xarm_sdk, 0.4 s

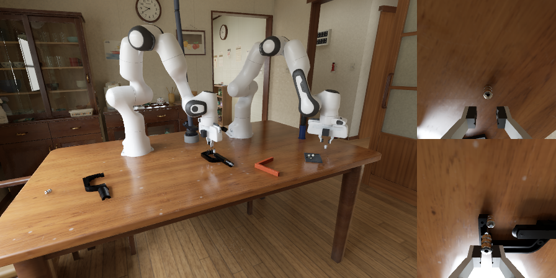R 285 16 827, -1 0 -100, 100 10 -1, 13. L 512 640 811, -3 6 -100, 87 50 0, 26. Camera 1354 -440 1218, -88 37 -30, 39 92 -3
right.set_servo_cartesian([284.9, 15.8, 826.9, -179.6, 0.0, 95.7])
right.set_gripper_position(139)
left.set_servo_cartesian([512.4, 640.2, 811.4, -179.9, -3.9, 120.0])
left.set_gripper_position(275)

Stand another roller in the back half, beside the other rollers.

right.set_servo_cartesian([285.0, 16.8, 819.2, -178.4, -0.3, 95.6])
right.set_gripper_position(114)
left.set_servo_cartesian([512.4, 640.1, 811.4, -179.9, -3.9, 120.0])
